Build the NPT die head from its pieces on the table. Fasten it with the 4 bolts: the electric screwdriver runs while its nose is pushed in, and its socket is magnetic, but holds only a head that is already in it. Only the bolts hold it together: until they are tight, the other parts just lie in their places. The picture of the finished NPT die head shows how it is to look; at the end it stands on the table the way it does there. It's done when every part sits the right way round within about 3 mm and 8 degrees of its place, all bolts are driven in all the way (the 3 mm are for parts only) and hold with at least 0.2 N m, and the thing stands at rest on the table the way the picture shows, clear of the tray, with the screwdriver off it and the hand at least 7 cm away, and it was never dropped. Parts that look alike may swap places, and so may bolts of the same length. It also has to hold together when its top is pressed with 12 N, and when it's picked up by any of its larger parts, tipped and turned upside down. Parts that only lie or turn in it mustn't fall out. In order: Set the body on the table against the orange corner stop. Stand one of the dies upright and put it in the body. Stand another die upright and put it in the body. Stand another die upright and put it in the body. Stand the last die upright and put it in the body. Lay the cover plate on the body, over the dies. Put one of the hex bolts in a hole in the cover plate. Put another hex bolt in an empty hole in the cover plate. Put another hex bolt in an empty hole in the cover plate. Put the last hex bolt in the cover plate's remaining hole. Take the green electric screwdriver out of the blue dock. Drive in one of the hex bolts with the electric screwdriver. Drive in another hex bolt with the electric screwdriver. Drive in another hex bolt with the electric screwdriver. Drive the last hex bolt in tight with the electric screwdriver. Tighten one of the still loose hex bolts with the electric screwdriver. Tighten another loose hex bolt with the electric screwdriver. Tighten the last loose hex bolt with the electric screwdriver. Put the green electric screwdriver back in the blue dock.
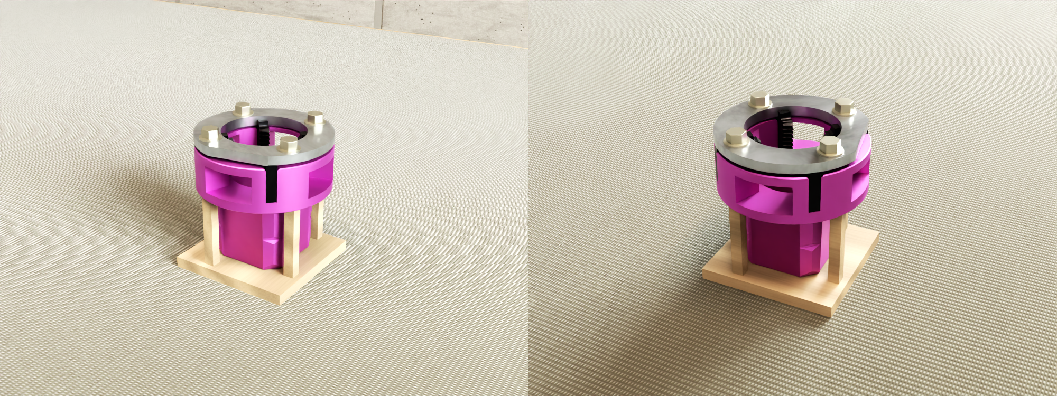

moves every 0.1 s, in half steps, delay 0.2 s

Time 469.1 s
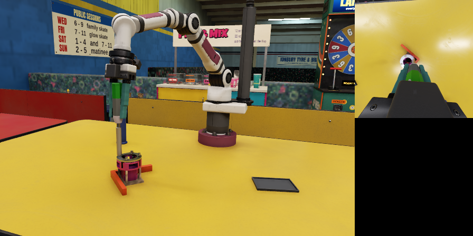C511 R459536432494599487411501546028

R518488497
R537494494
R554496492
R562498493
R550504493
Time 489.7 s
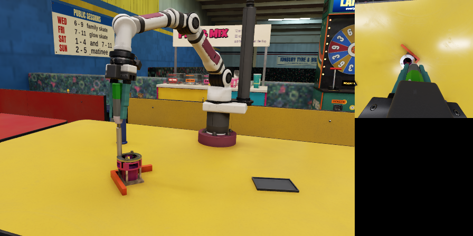C511 R459537432493599486411500546028

R500500500
hold
hold
hold
hold
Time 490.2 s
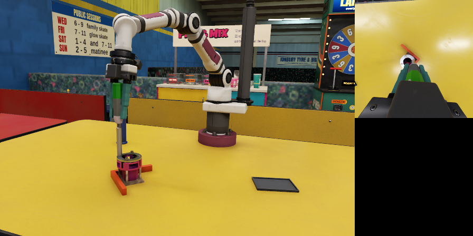C511 R459537432493599487411500546028

hold
hold
hold
R499502502
R498506501
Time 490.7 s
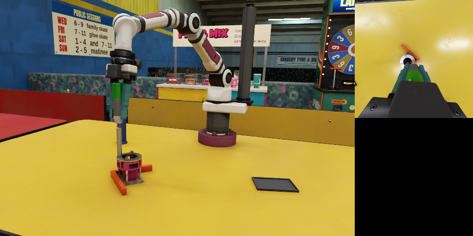C511 R459537432493599487411500546028

R498510501
R498512501
R498514501
hold
R499512502
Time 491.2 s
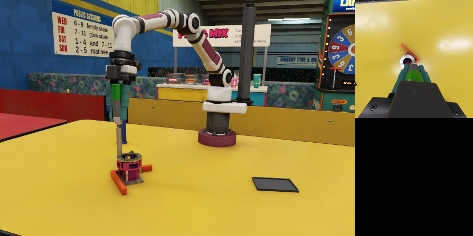C511 R459537432494599486411501545028

R499514502
hold
hold
hold
R498514501
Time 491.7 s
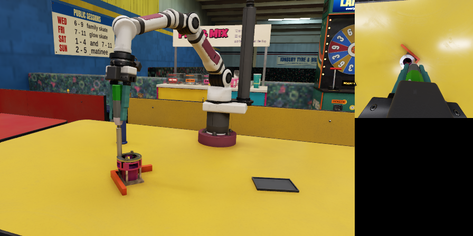C511 R459538432494599486411501545028

hold
hold
hold
hold
hold
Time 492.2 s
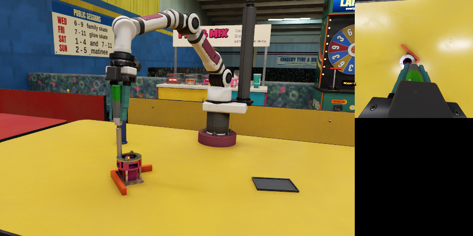C511 R459538432494599486411500545028

hold
hold
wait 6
R499504502
R499498502
R498490501
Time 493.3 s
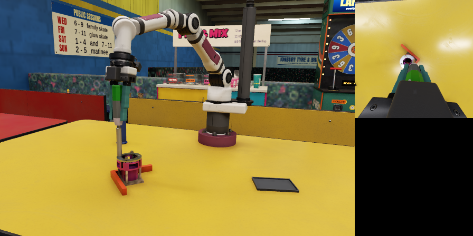C511 R459538432494599486411501545028

R498484501
R500474500
R504474501
R514484502
R524492503
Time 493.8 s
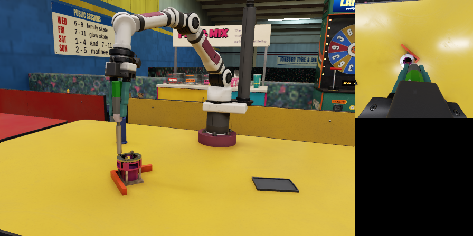C511 R459535432493599487411500546028

R530492504
R530492504
R524492503
R518494503
hold
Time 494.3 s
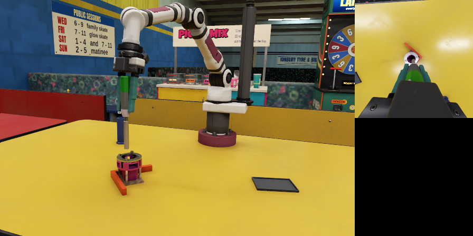C511 R465532433493599487411500546028

R502498501
hold
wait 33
R499500496
R497502481
R495504467
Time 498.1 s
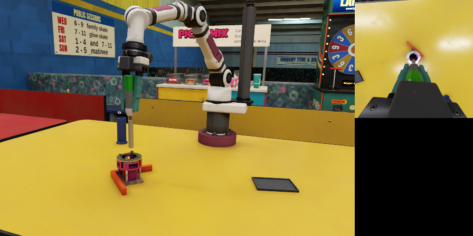C511 R467531433493599487411500546028

R492506460
R492508462
R494512476
R497514489
R499512496
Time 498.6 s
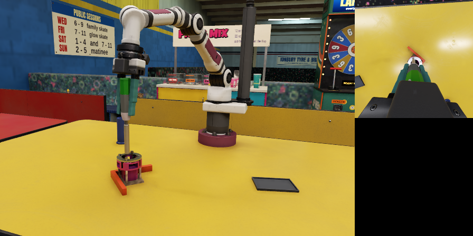C511 R466533425493599488411500546028

R500508500
R498506499
R498508499
R500510500
R500510500
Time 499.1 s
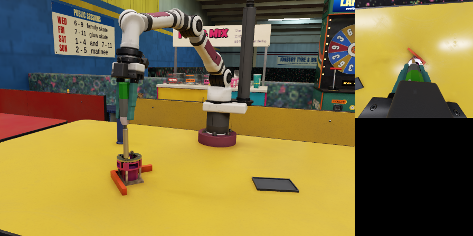C511 R465536424493599487411500545028

R502508501
R502508501
R499506502
R499504504
R498504501
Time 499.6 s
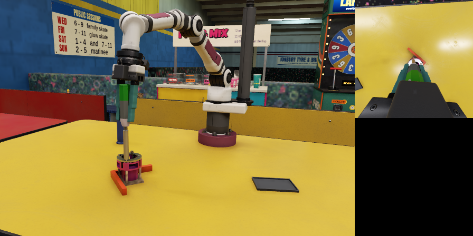C511 R466537424493599487411500546028

R496504501
R496504499
hold
R501504498
hold
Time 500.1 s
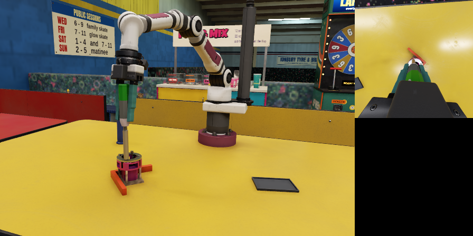C511 R465537424494599487411501546028

hold
hold
R500502500
R499500502
R498500499
R498500499
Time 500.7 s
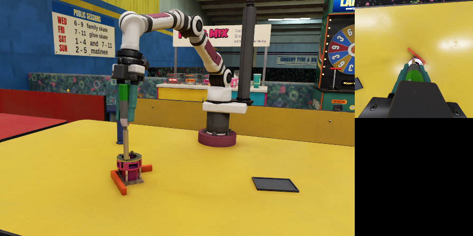C511 R466537424493599487411500546028

hold
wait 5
R498506501
R496510501
R496512501
R496514501
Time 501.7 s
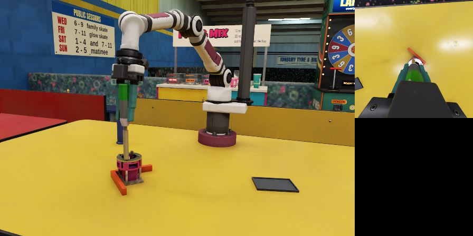C511 R465537424494599487411501545028

R498514499
R498514499
hold
hold
R496514501
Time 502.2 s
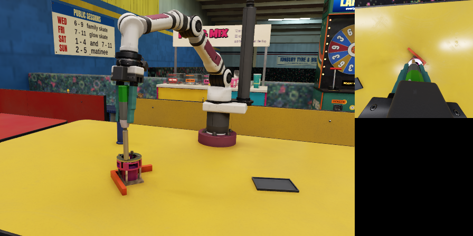C511 R465538424494599487411501545028

hold
R498514499
R498514499
hold
hold
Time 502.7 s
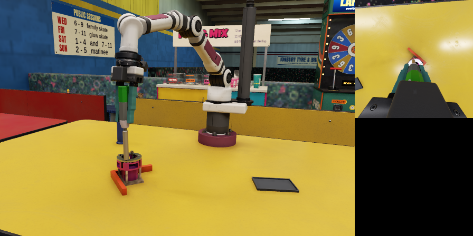C511 R465538424495599486411501545028

hold
hold
hold
R496514501
hold
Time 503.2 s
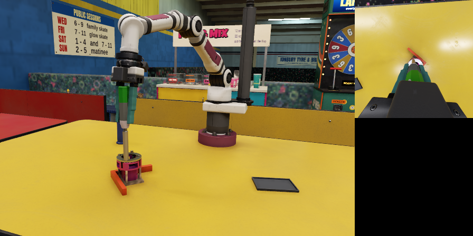C511 R465538424494599487411501545028

hold
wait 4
R499508498
R501502496
R501492496
R499486498
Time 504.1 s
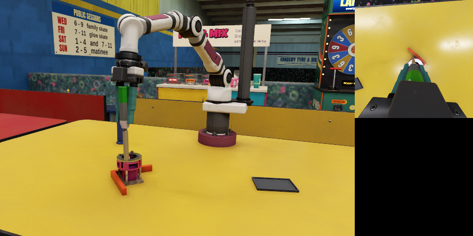C511 R465538424494599487411501545028

R499480498
R500472500
R502480509
R503490518
R506492529
